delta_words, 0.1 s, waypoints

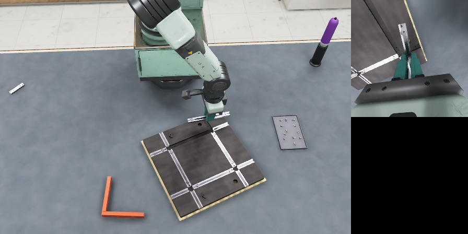R 120 993 721, -1 100 8, -20 -9 98, 13. Camera 1071, 0 81 58, 100 0 0

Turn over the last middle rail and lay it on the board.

R left 48 down 8 near 46 ccw 8 tipleft 1 close 13
